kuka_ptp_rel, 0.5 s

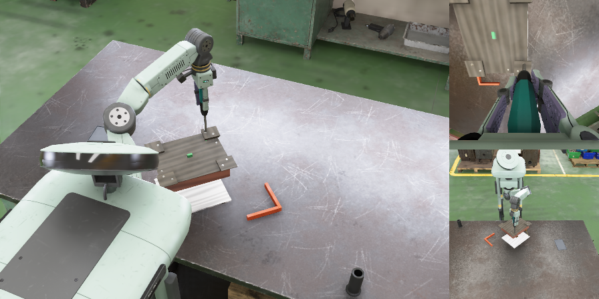R joints -44 123 89 64 60 104 -157, 798 67 334, 1 -1 -100, 73 68 0, 27. Torso joints 615. Base. Camera -470 -560 1448, 67 29 -69, 39 -92 -1

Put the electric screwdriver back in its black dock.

PTP_REL {A1 0.78, A2 -0.22, A3 -3.66, A4 3.69, A5 0.30, A6 1.70, A7 10.33}
GRIP(0.3)
SET_torso({t1 1.1})
